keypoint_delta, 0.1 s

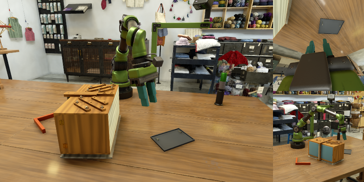R 46 223 540, 21 97 -13, 71 -6 70, 31. Camera 400, 0 33 95, 100 -1 0

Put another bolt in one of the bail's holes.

R541537498475504513478507510
